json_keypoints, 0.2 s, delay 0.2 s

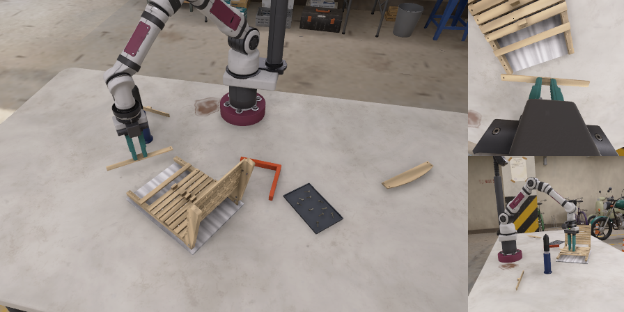R 389 -226 102, 0 -1 -100, 62 -78 1, 17. Camera 993 191 765, -69 -16 -70, -22 98 -1
{"arm": {"points": [389.6, -224.8, 222.0, 377.8, -211.7, 101.9, 401.0, -240.7, 102.2]}}

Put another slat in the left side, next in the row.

{"arm": {"points": [424.0, -144.2, 202.1, 411.1, -134.3, 82.0, 439.1, -152.2, 82.2]}}
